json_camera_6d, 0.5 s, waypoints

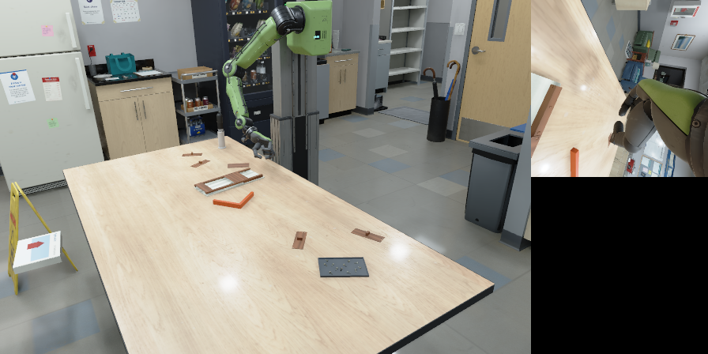R -9 -83 1858, -5 82 -57, 100 7 1, 4, tips 18 33 107, 18 61 108, 6 43 74, -10 40 66. Base. Camera 778, -4 -92 -40
{"arm": {"position": [-0.009, -0.083, 1.858], "rotation": [-0.043, 0.568, 0.822, 0.998, 0.066, 0.007], "gripper": 0.004, "thumb": [0.018, 0.033, 0.107], "index": [0.018, 0.061, 0.108], "middle": [0.006, 0.043, 0.074], "ring": [-0.010, 0.040, 0.066]}, "base": [0.000, 0.000, 0.000]}

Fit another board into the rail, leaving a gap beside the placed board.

{"arm": {"position": [-0.019, -0.079, 1.874], "rotation": [0.056, 0.489, 0.870, 0.997, 0.025, -0.079], "gripper": 0.026, "thumb": [0.016, 0.019, 0.107], "index": [0.016, 0.077, 0.107], "middle": [0.006, 0.043, 0.074], "ring": [-0.010, 0.040, 0.066]}, "base": [0.000, 0.000, 0.000]}
